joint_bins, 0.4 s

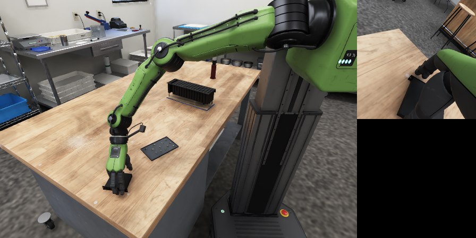R joints -53 66 53 37 73, 147 -639 23, 0 7 -100, 99 -10 0, 96, tips 15 -9 124, 24 101 126, 6 103 125, -10 40 66. Torso joints 755. Base. Camera 639 -423 606, -84 -3 -54, -3 100 0

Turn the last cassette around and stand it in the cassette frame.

130 124 131 120 121 255 128 128 128 128 128 128 128 128 128 128 128 128 129 128 128 128
